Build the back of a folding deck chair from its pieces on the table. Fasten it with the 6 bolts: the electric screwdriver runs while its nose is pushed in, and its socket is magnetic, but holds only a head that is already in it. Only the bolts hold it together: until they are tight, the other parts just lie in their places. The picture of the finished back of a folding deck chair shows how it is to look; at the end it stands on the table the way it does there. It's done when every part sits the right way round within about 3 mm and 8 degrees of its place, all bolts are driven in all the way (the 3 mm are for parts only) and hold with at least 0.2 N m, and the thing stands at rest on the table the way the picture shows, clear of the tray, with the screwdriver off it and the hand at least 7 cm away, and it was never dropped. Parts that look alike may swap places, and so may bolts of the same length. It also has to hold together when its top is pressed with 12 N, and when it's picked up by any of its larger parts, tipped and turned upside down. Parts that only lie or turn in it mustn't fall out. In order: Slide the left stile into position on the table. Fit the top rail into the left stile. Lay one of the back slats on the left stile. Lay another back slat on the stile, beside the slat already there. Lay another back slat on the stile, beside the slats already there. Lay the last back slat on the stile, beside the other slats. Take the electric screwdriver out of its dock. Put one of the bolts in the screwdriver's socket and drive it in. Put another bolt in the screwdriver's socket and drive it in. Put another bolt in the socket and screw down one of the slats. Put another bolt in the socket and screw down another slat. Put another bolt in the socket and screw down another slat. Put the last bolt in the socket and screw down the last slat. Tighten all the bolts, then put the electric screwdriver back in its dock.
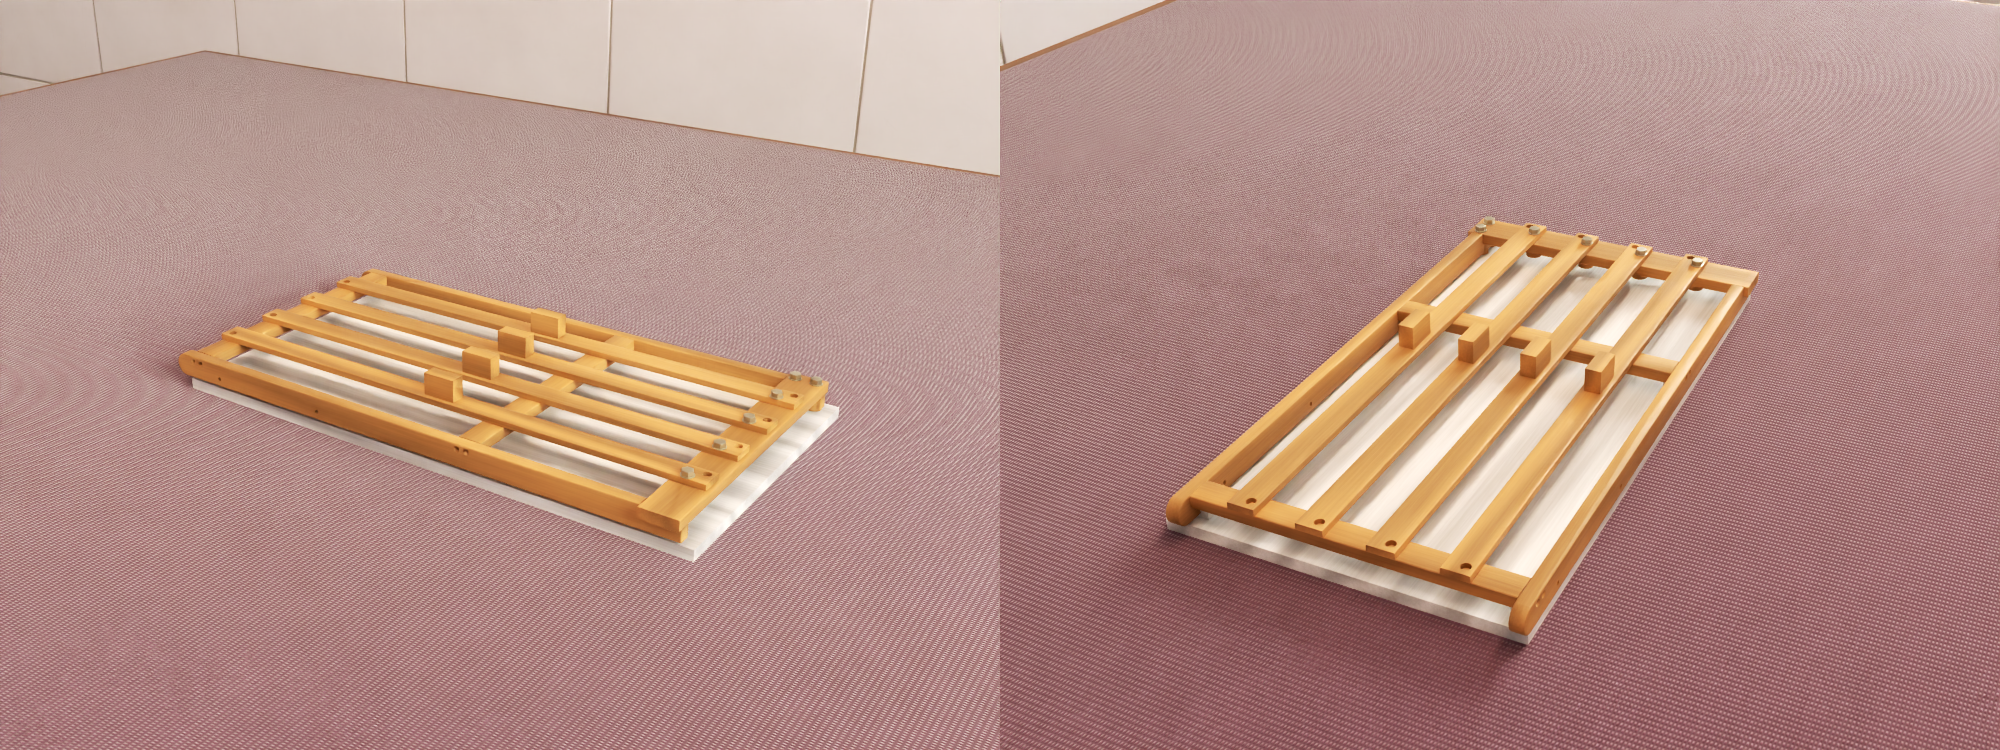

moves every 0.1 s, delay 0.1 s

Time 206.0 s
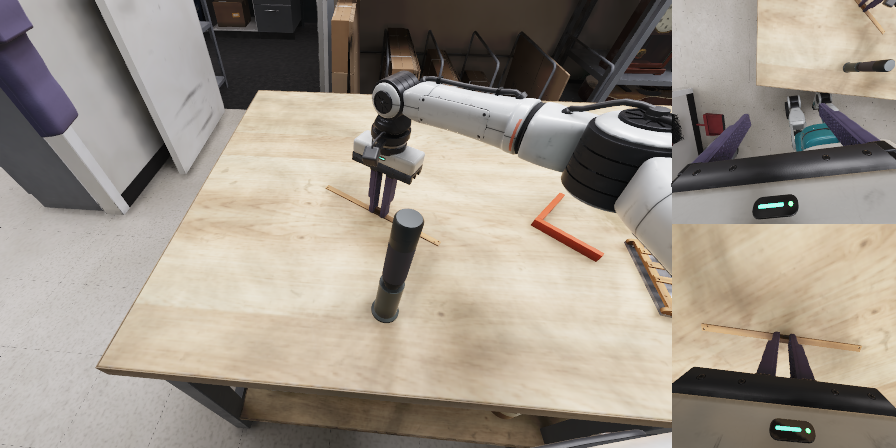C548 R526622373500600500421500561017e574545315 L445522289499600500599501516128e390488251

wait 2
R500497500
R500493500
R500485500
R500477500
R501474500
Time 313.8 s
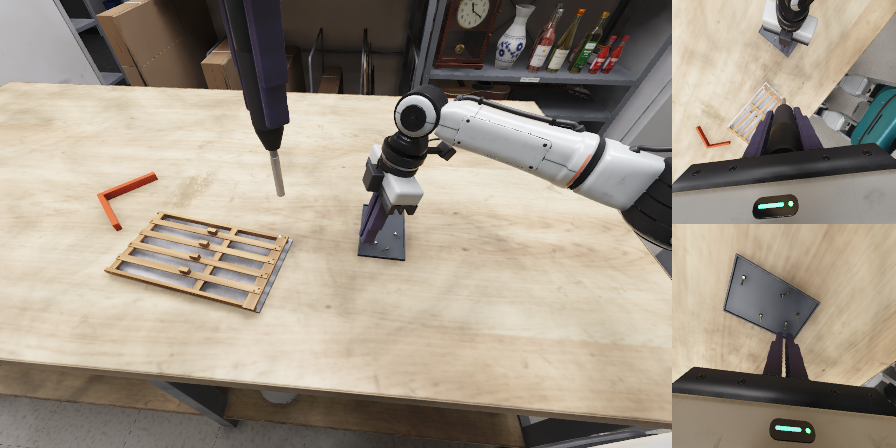C548 R516617350479598496520500402006e592553308 L482541331499600500561500421036e428495284

R502505500
R503508500500502500500
R503509501
R502507500500501500500
R501506500500501500500
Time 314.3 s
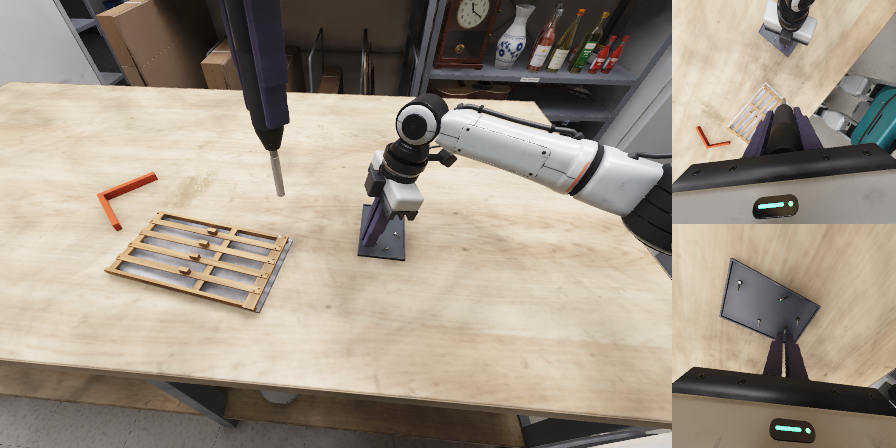C548 R518620350479598496517500402006e593554307 L482541331499600500561500421036e428495284

R500506500
R500505500
R500504500
R500503500
hold
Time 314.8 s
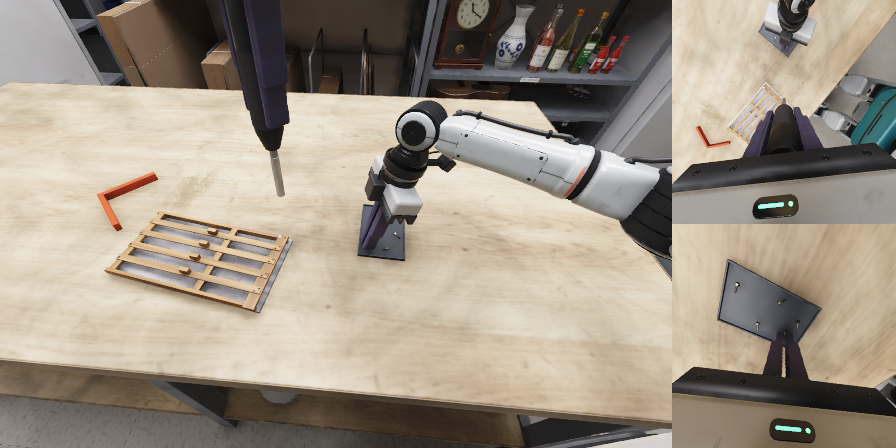C548 R518622350479598496517500401006e593555307 L482541331499600500561500421036e428495284

R500503500500500500497 L500499500
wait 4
R500503500500500500497
hold
hold
R500503500500500500504
hold
hold
hold
R500500500500500500509
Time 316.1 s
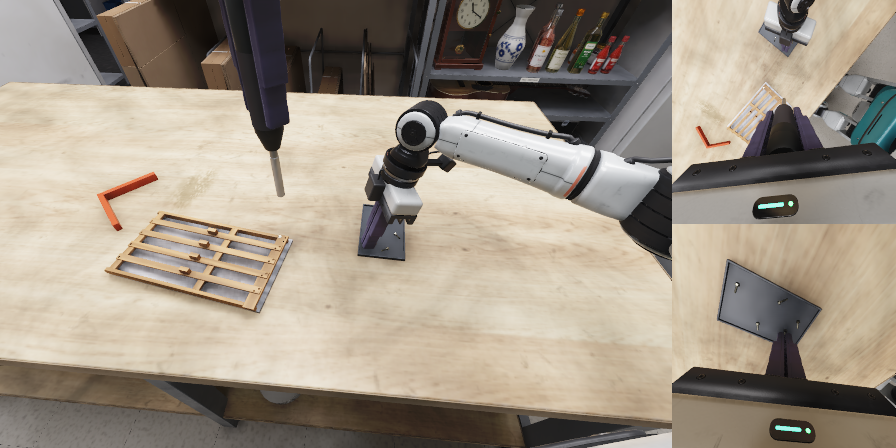C548 R518622350479598496517500401002e593555307 L482541331499600500561500421036e428495284

R500496499
R500487499501499500509e502491501
R499478499503498499500
R498478497508492497500
R496484495515483494509
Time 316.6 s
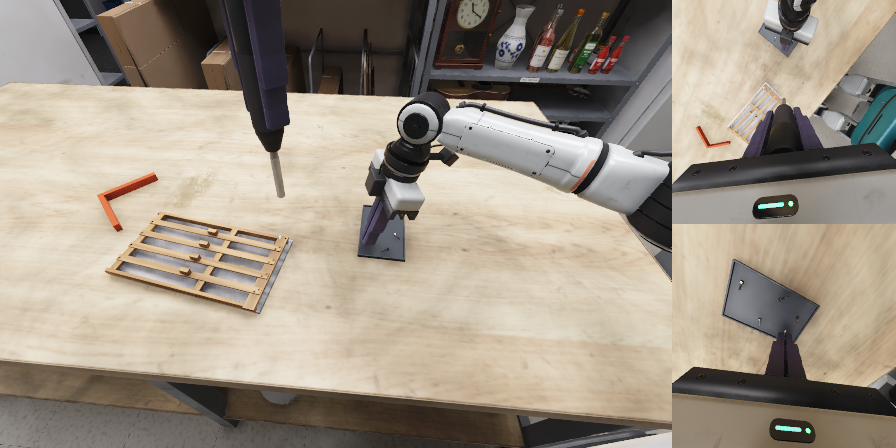C548 R517616349480598500519504402003e594552308 L482542331499600500561500421036e428495284

R493489493523476491500
R490493491528471489500
R489494490529469488500
R488494490529468488500
R487493490530468488500
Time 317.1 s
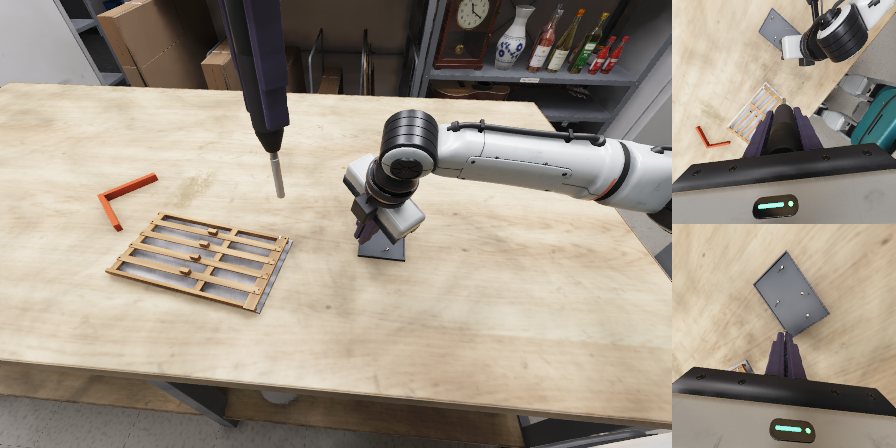C548 R513611345489592538567535434003e595549308 L482542331499600500561500421036e428495284

R486492490530468489500e501498500
R485491489530468489500
R484491487530468489500
R483490486531468489500
R483490485531468489500
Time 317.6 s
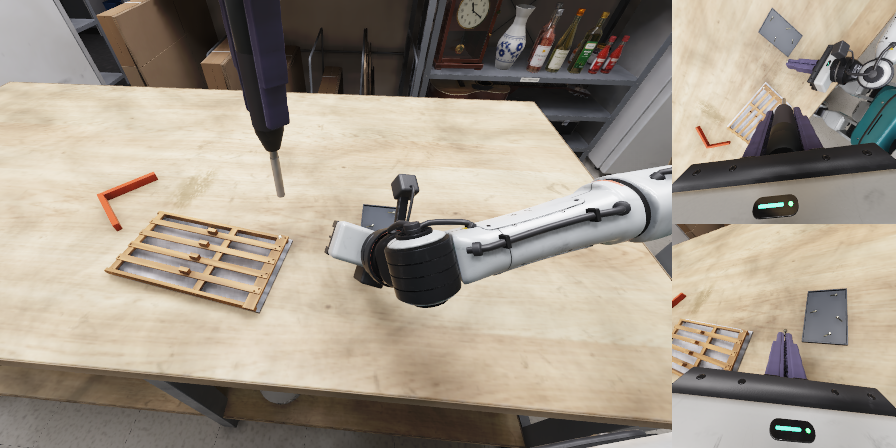C548 R504606338471563572594533508003e596549307 L482541331499600500561500421036e428495284

R483491486529471489500e507500496
R482492490525474491500
R482494498518480493500
R484497508510489496500
R486499512504496499500
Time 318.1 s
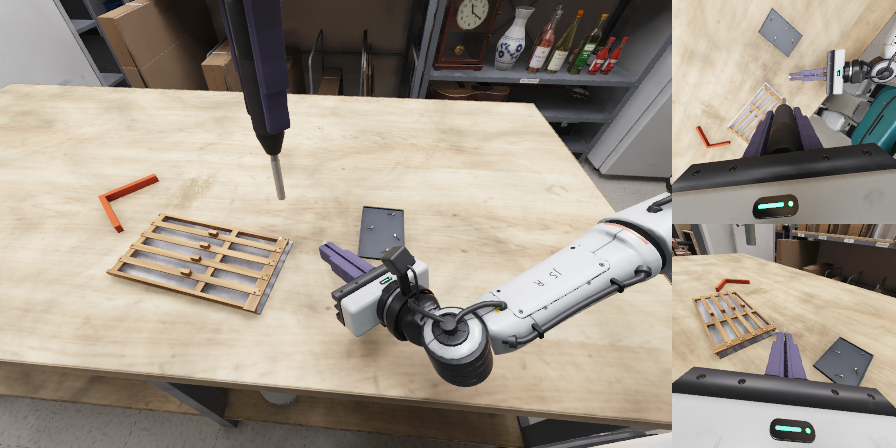C548 R495604334445536575581502559003e598549306 L482543331499600500561500421036e428496284

R490499511
R495499507
hold
hold
hold
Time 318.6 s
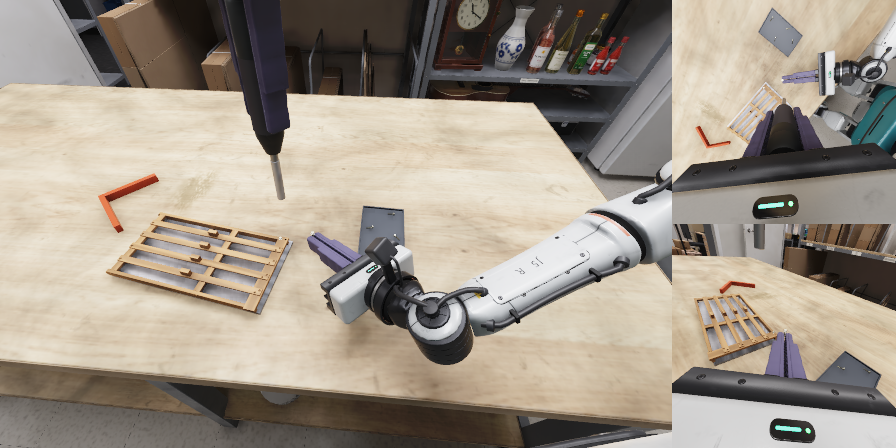C548 R491604338443535575580501560003e596549307 L482543331499600500561500421036e428496284

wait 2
R500500500501500500500
L501502501
L505507503
L510517506
L516528511
L520534513
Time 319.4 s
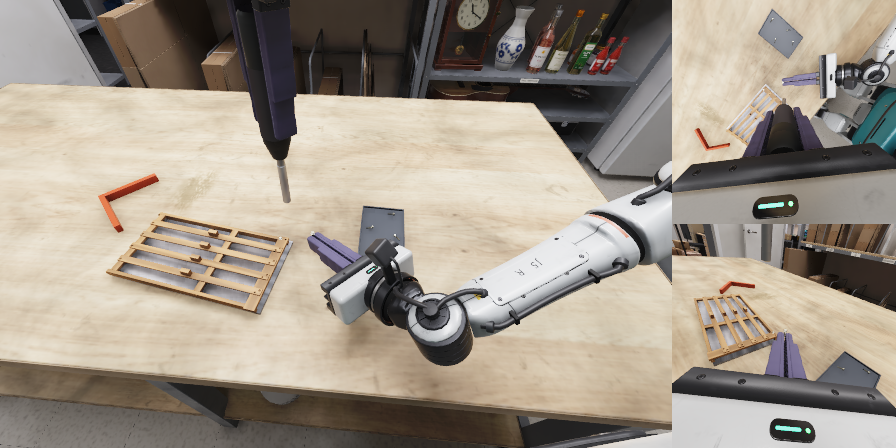C548 R491604338443534575580500560003e596549307 L485548333499600500561500421036e431499287

L519535513
L515529510e512512507
L507518505
L502507501
L499502499
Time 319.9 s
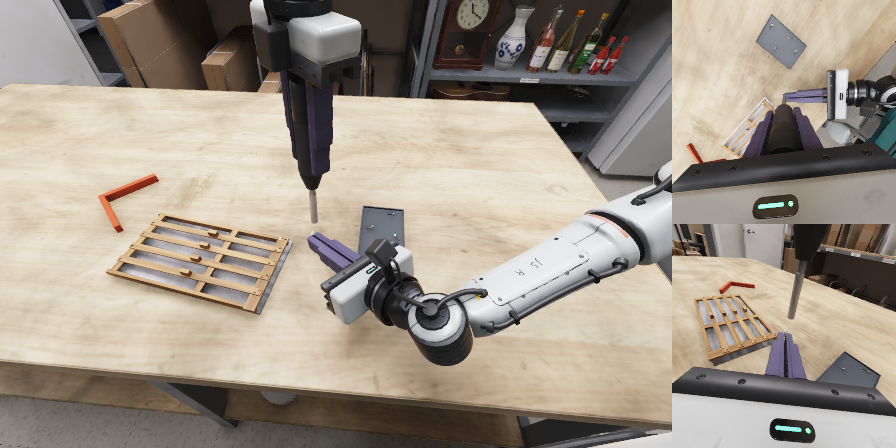C548 R491604338443534575580500560003e596549307 L493564338499600500561500421036e436506291

hold
hold
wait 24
L500499500
L500501500
L499504499
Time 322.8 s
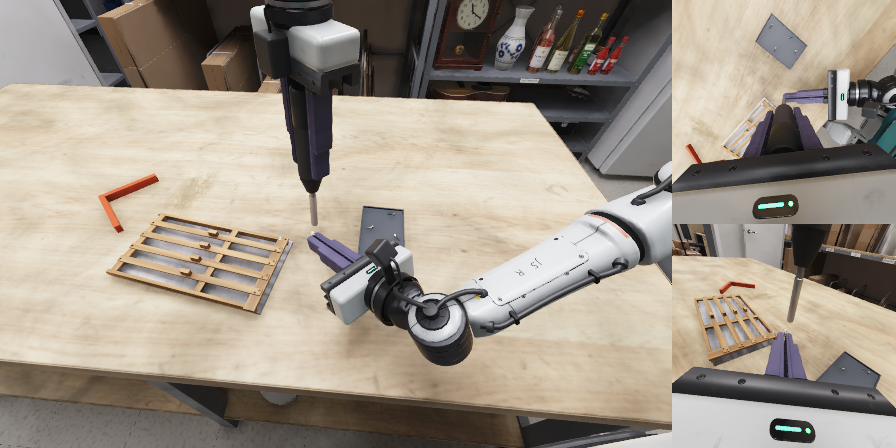C548 R491604338443534575580500560003e596549307 L492565338499600500561500421036e435506291

L498508499
L498509499
L498506499
R500499500 L498504499
L499504500
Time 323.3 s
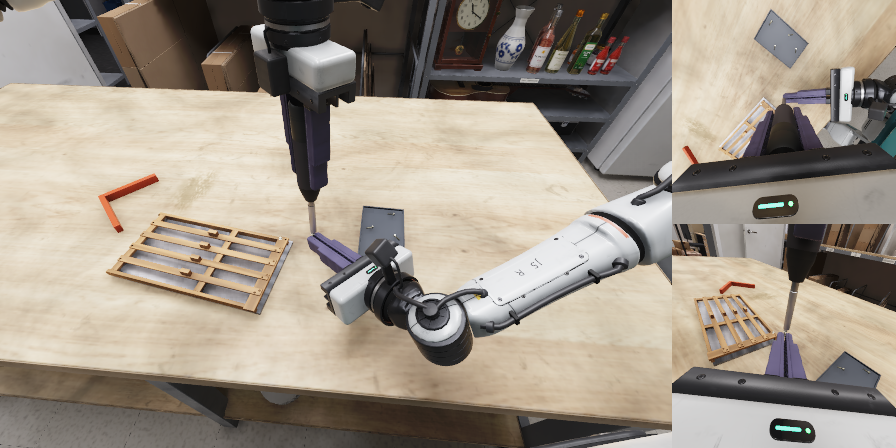C548 R491604338443534575580500560003e596549307 L491569338499600500561500421036e433508291

L500504500
L501503499
R499498500503500502500 L501503499
R499497501507500506509 L500503499
R499499501511500508500 L500503499
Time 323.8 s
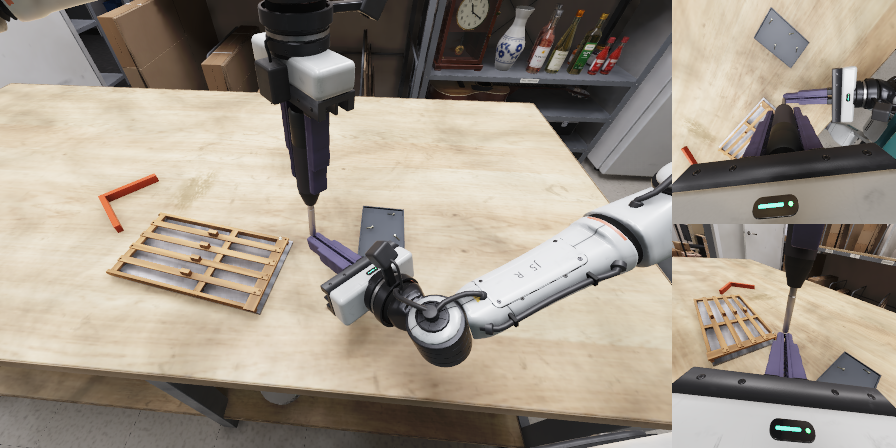C548 R491604338442530576580500560003e596552307 L491571338499600500561501421036e433509291

R499498502512500509500 L500503499
R498497502512499509500 L500503499
R499497502513500509500 L500504499
R499497500511500508500 L500504498
R499496500 L500504498
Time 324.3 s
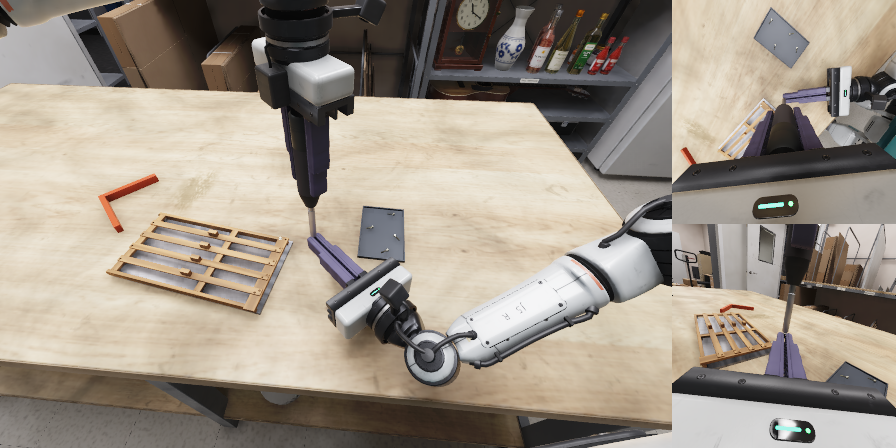C548 R491605338440505580580500560003e595564303 L491572338499600501561501420036e432509292

L500504499
R499496500501500501500
L500502499
L500498500
L501497500
L501499500
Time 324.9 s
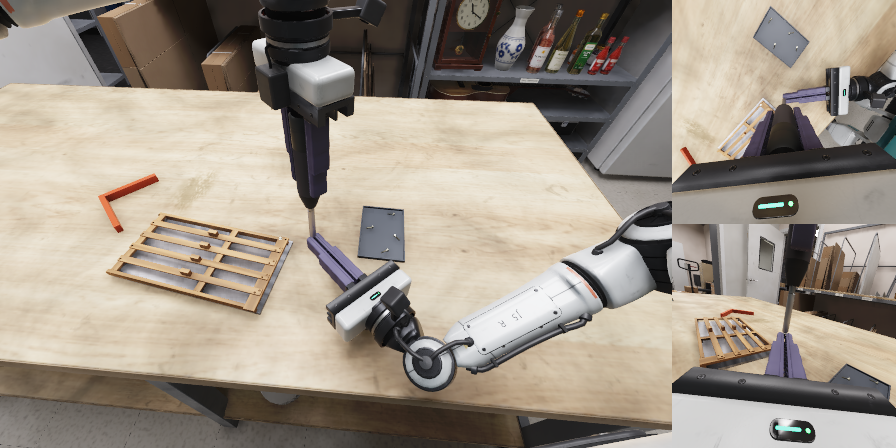C548 R491604338440503580580500561003e594564303 L491571338499600500561501421036e433509292

hold
R500499500
hold
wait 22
L500500500
L500498500
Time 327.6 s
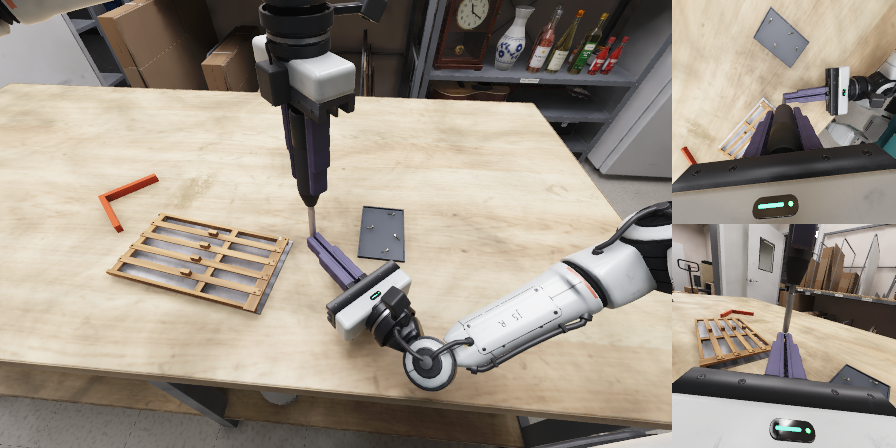C548 R491604338439503580580500561003e595564303 L491571338499600500561501421036e433509292

L501496499
L501493499
L502488500
L503484501e506492497
L502486501
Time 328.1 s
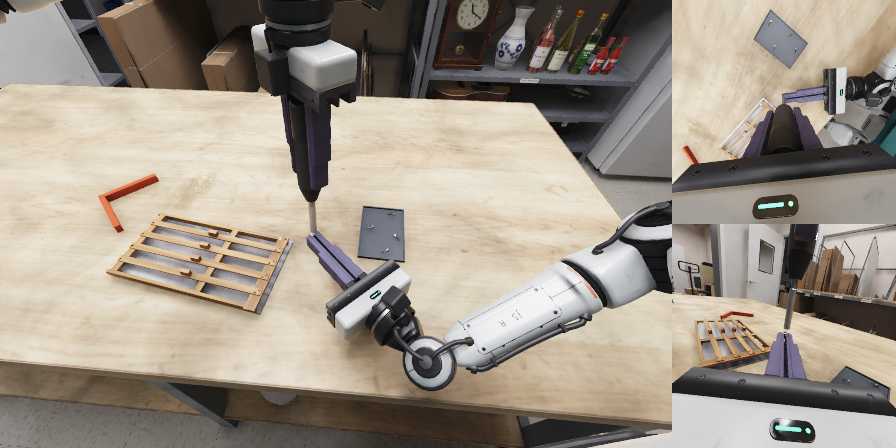C548 R491603339439502580580500561003e595564303 L492566338500600500561500420036e435507291

L501490500
L501493500
R500501500
hold
hold
hold
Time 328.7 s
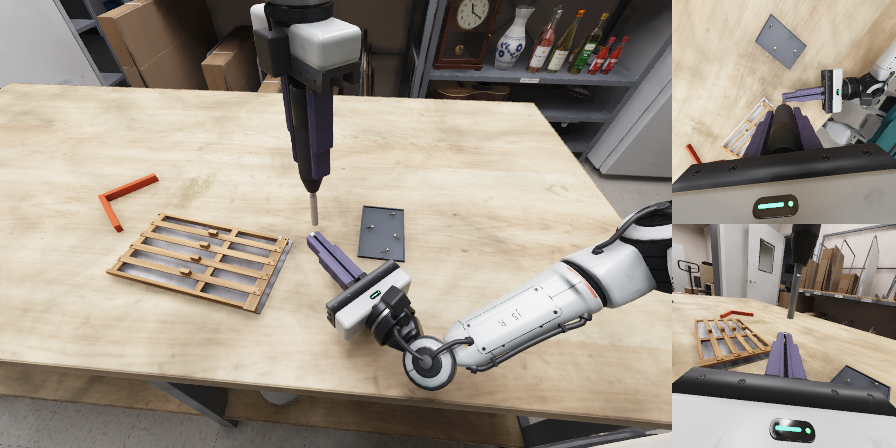C548 R491603339439503580580500561003e595564303 L493564338499600500561500421036e436505291

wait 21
L500499500
L499501500
L499504500
L498506500
L497507500
L497507500
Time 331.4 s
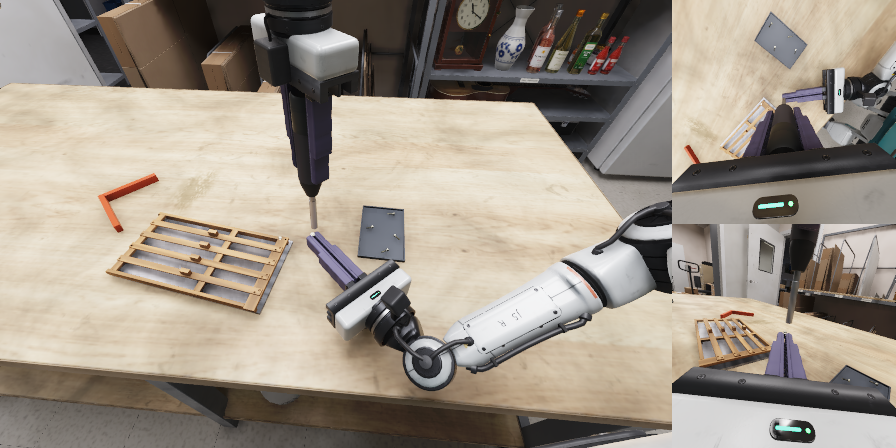C548 R491603339439503580580500561003e594564303 L492567338499600500561500420036e434507291

L498506500
L499504500
L499502500
L500503500
L500503500
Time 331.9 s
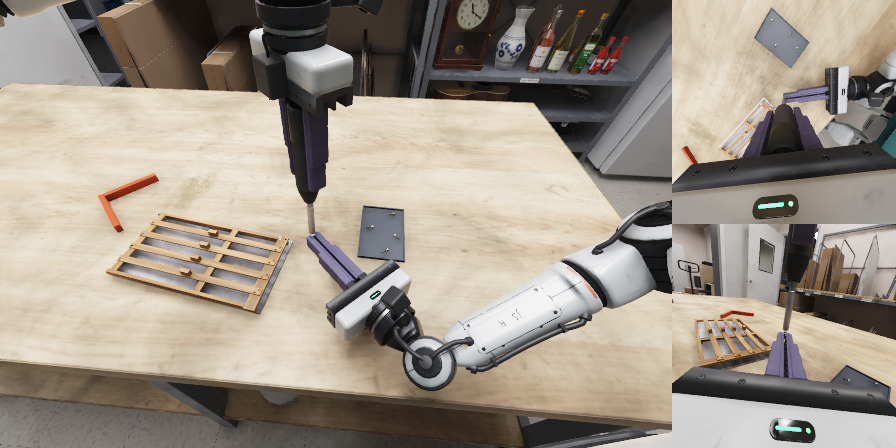C548 R491603339439503580580500561003e595564303 L491570338499600500561500421036e433508291

L500502500
R500498500500500500500 L500501500
L500501499
L500503499
L499504499
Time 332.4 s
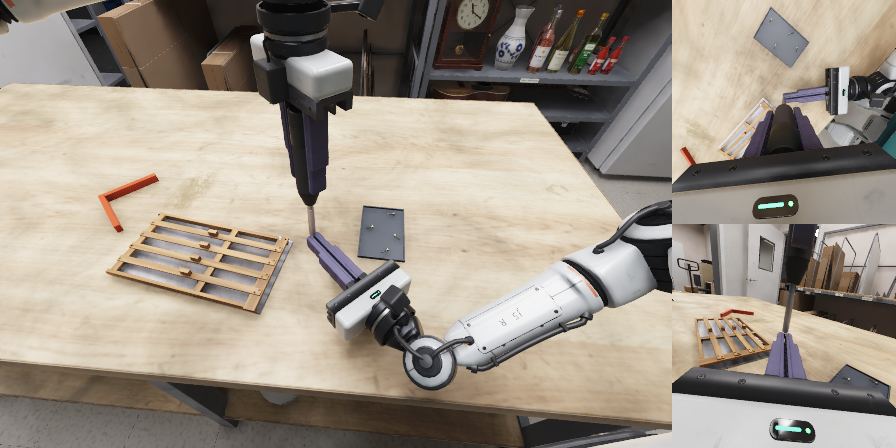C548 R491604339440504580580500561003e595564303 L491571338500600500561500421036e433509292

L499505499
R500497500 L499505499
hold
hold
hold
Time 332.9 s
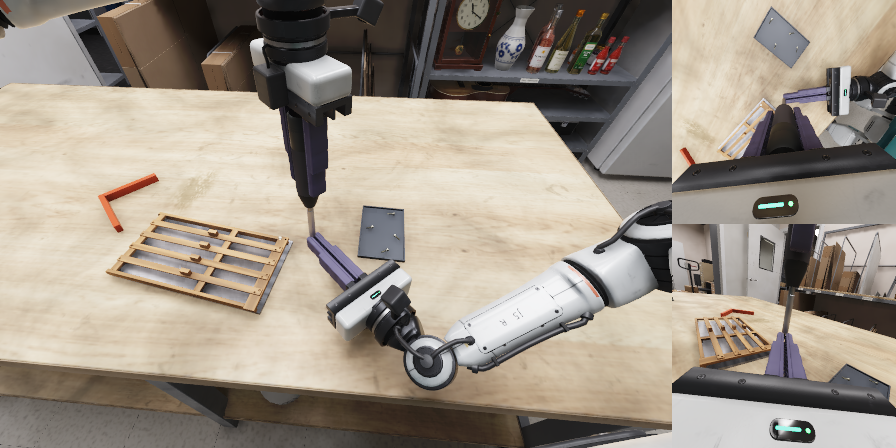C548 R491604338439503580580500561003e595564303 L491572338500600500561500421036e432509292

R500499500 L500498500
R500497500 L500497500
R500499500 L500499500
R500499500
hold
hold
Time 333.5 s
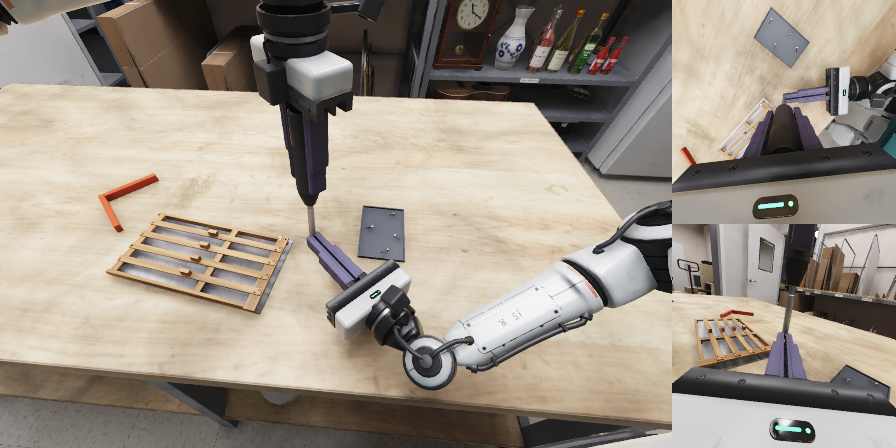C548 R491603339439503580580500561003e595564303 L491571338500600500561500421036e433509292

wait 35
R500500500500500500514
R500500500500500500509
hold
hold
hold
hold
R501501499 L500496500
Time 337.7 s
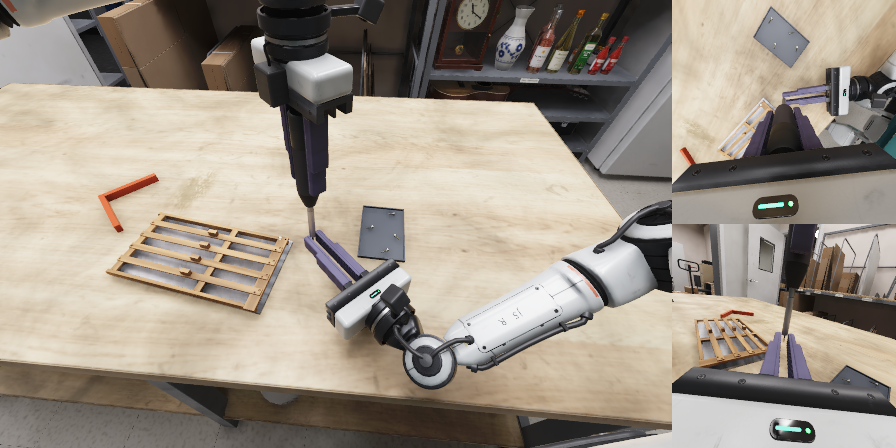C548 R491603339439503580580500561012e595564303 L491571338500600500561500420036e433509292

R502501498 L500494500
R503502496 L500491500e502493498
R504501495 L500489500
R503501493499500500497 L497492503
R502503491498500498509 L491498508
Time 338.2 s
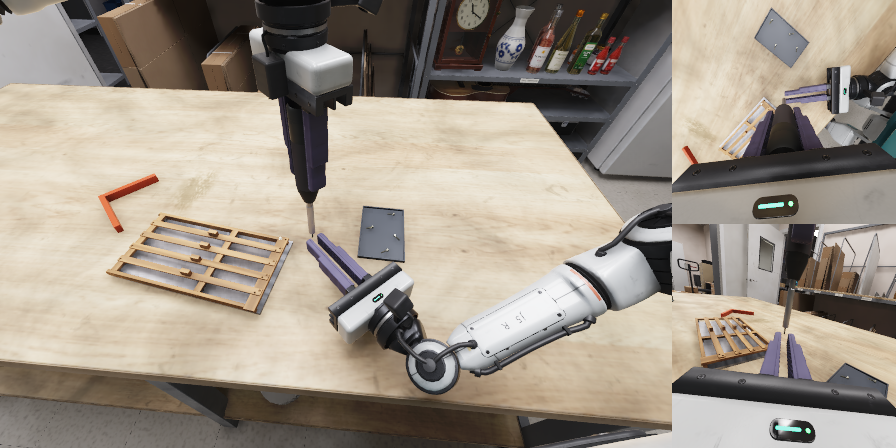C548 R492604337440504580580500560012e596564302 L491568338499600500561500420036e433507291

R493506497494500495500e494494506 L484506514
R479509508489500491500 L478513518
R469511515485500489497 L475517519
R466511516484500488500 L476518519
R467511516484500488500 L482518514
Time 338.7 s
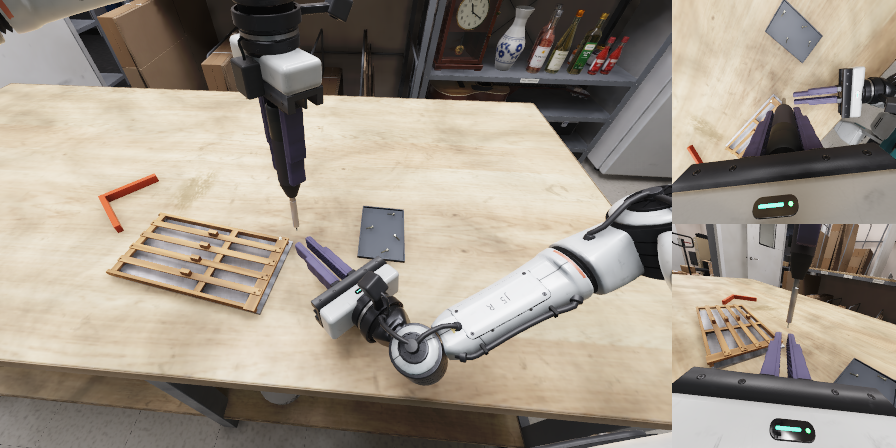C548 R483609340442526577580500560011e586558309 L481575347500600500561500421036e430513292

R468512515484499488509e463473517 L489518509
R472511512486499490497 L494517504e497506501
R480510508490500493500 L497515502
R490509504494500495497 L499510501
R497509502 L499507501
